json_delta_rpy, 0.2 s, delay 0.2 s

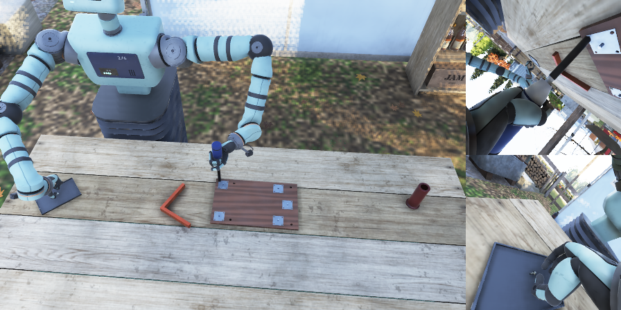R 502 -188 781, 0 1 -100, -100 -7 0, 5, tips 14 27 91, 15 52 92, 6 37 62. L 453 402 909, 99 -9 -7, 10 99 11, 0, tips 31 -55 85, 16 -30 60, 5 -28 60. Base. Camera 1201 517 1905, -63 -5 -77, -7 100 0

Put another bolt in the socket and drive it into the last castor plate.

{}
